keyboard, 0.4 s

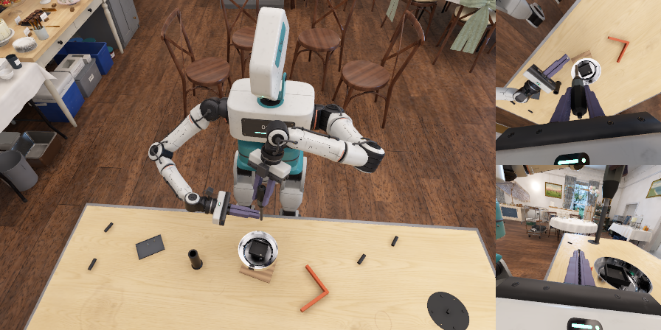R 4 1057 612, 98 14 -15, -15 0 -99, 2. L 16 874 567, -19 95 -25, 79 0 -61, 30. Base. Camera 2026, -2 77 63, 100 3 0

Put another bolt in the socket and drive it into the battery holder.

R> z2 L> a5 r1 w35 e1 x30
